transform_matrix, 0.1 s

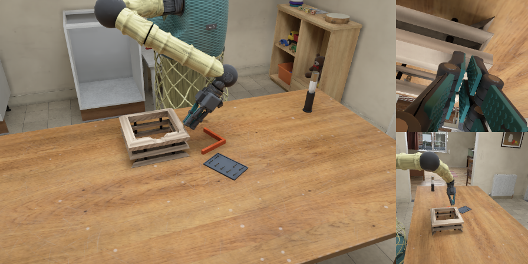R 690 -361 134, -6 -63 -77, 99 -13 3, 6. Base. Camera 1705 -862 816, -74 39 -54, 46 89 1
matrix: 0.116 0.991 -0.061 0.690 0.763 -0.128 -0.633 -0.361 -0.635 0.027 -0.772 0.134; gripper: 0.006
base: 0.000 0.000 0.000

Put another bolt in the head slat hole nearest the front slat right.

matrix: 0.116 0.991 -0.061 0.689 0.763 -0.128 -0.633 -0.367 -0.635 0.027 -0.772 0.133; gripper: 0.005
